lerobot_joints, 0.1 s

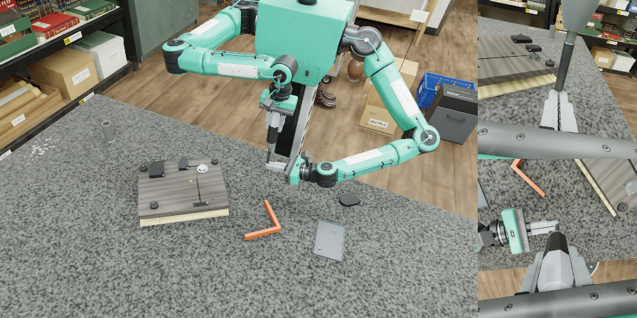R joints 87 11 -81 102 89 -100 86, 487 60 1059, 1 -1 -100, 9 -100 1, 32. L joints 36 49 -66 103 136 -39 89, 490 69 878, 0 -98 -22, -100 0 0, 2. Torso joints 663. Base. Camera 1359 272 1751, -67 -25 -69, -40 91 6
{"right_j1.pos": 87.5, "right_j2.pos": 10.8, "right_j3.pos": -80.5, "right_j4.pos": 102.1, "right_j5.pos": 88.6, "right_j6.pos": -99.6, "right_j7.pos": 86.0, "right_grip.pos": 29, "left_j1.pos": 36.3, "left_j2.pos": 48.7, "left_j3.pos": -65.5, "left_j4.pos": 103.1, "left_j5.pos": 135.5, "left_j6.pos": -38.9, "left_j7.pos": 89.4, "left_grip.pos": 1, "t1.pos": 663.2, "forward.pos": 0.0, "left.pos": 0.0, "turn_left.pos": 0.0}

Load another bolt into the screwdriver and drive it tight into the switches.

{"right_j1.pos": 87.3, "right_j2.pos": 10.9, "right_j3.pos": -80.5, "right_j4.pos": 102.2, "right_j5.pos": 88.5, "right_j6.pos": -99.3, "right_j7.pos": 86.0, "right_grip.pos": 20, "left_j1.pos": 35.5, "left_j2.pos": 48.3, "left_j3.pos": -65.0, "left_j4.pos": 102.5, "left_j5.pos": 136.3, "left_j6.pos": -39.3, "left_j7.pos": 88.6, "left_grip.pos": 0, "t1.pos": 663.3, "forward.pos": 0.0, "left.pos": 0.1, "turn_left.pos": 0.0}
